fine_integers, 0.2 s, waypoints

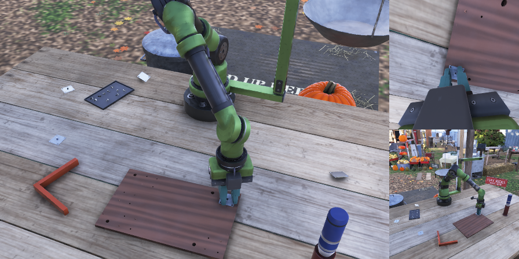R 372 181 783, 0 0 -100, 48 -88 0, 18. Camera 966 331 1502, -72 -29 -64, -36 93 -1
37182,18148,78261,-30427,-7738,-5,1769

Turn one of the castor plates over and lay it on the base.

37020,18597,79719,-30457,-7748,-42,1769
